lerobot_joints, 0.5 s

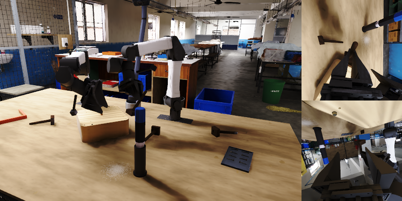R joints 31 48 45 61 28 -62, 441 87 914, -28 86 -42, -95 -32 -2, 74. L joints 41 0 101 73 128 -62, 353 223 956, 47 40 -79, 88 -28 38, 11. Camera 1135 604 1220, -88 -37 -30, -39 92 2
{"right_j1.pos": 31.3, "right_j2.pos": 47.6, "right_j3.pos": 45.1, "right_j4.pos": 61.0, "right_j5.pos": 27.7, "right_j6.pos": -61.7, "right_grip.pos": 99, "left_j1.pos": 41.3, "left_j2.pos": -0.3, "left_j3.pos": 101.1, "left_j4.pos": 72.7, "left_j5.pos": 127.7, "left_j6.pos": -62.4, "left_grip.pos": 15}

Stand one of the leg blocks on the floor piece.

{"right_j1.pos": 31.3, "right_j2.pos": 47.6, "right_j3.pos": 45.1, "right_j4.pos": 61.0, "right_j5.pos": 27.7, "right_j6.pos": -61.7, "right_grip.pos": 99, "left_j1.pos": 54.1, "left_j2.pos": 7.2, "left_j3.pos": 97.0, "left_j4.pos": 77.0, "left_j5.pos": 132.5, "left_j6.pos": -66.5, "left_grip.pos": 1}
